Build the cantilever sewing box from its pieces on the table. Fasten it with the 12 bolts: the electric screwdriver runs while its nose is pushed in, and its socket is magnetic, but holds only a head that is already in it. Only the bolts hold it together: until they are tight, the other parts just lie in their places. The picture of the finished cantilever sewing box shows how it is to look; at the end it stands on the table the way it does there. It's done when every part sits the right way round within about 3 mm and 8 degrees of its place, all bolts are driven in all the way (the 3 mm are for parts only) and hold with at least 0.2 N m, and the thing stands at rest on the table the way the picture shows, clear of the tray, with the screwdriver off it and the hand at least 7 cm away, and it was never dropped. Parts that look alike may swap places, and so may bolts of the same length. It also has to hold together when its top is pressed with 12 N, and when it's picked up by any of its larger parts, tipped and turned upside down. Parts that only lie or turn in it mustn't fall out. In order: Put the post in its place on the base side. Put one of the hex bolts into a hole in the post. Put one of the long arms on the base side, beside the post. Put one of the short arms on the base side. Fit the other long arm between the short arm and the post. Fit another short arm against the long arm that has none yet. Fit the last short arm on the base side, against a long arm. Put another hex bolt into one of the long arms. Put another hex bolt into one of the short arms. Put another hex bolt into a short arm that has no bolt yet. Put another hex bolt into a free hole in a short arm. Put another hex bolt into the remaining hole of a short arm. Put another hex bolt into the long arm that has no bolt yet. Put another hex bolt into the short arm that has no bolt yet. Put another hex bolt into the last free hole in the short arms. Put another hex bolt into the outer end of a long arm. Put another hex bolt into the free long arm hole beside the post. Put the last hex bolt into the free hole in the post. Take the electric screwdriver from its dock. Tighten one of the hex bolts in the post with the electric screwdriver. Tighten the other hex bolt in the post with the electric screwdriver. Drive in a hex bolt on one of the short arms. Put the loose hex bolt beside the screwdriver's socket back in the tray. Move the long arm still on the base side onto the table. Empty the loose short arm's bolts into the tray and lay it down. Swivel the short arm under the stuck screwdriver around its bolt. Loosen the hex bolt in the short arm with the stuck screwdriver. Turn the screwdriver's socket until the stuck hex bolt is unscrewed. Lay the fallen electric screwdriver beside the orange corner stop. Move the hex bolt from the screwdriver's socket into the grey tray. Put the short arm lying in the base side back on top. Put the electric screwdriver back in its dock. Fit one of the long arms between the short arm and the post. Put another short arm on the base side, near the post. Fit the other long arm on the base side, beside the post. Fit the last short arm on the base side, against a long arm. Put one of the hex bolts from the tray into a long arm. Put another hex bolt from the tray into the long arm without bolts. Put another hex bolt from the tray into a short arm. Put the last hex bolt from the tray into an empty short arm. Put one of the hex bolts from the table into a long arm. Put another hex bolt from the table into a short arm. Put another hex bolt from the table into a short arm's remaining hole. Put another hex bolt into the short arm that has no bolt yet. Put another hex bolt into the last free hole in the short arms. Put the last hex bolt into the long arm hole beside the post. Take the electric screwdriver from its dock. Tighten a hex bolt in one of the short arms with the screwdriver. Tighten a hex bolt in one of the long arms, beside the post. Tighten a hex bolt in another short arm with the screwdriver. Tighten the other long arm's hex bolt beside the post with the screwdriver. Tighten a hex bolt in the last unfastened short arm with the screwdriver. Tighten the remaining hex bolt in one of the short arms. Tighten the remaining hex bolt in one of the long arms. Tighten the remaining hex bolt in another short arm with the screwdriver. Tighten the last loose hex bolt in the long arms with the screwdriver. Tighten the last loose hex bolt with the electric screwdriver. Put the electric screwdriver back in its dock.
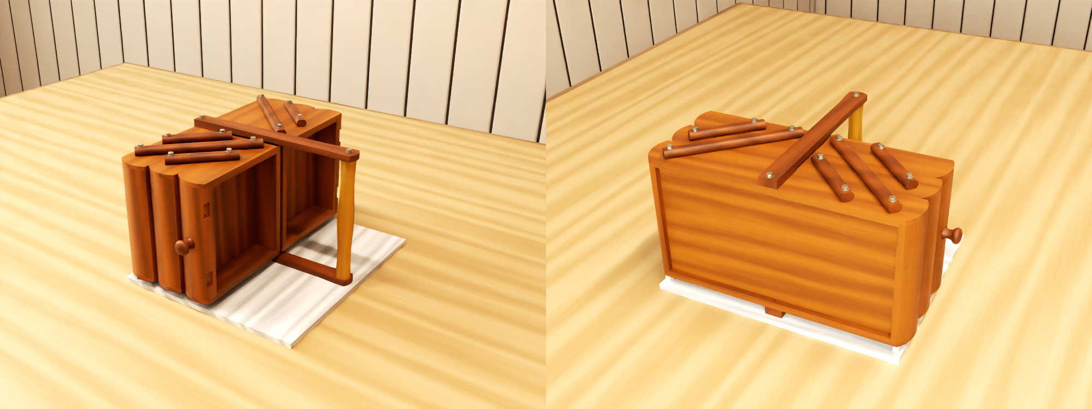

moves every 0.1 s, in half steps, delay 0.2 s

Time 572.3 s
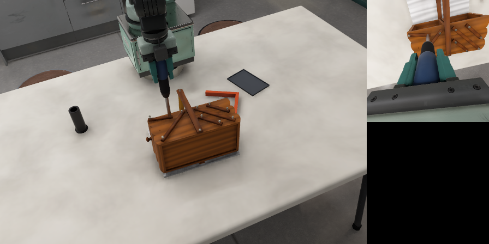C544 R474653453501600498595499530035e461555525

hold
hold
hold
hold
